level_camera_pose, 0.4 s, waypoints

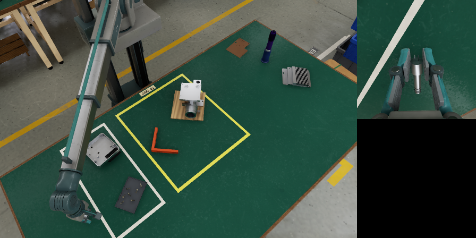R -431 1139 263, 5 100 -1, -25 0 -97, 19. Base. Camera 1185, -4 84 55, 100 5 0
R392785316505600499475500403019 B500500500

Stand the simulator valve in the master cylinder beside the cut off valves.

R404776333488599501522504402000
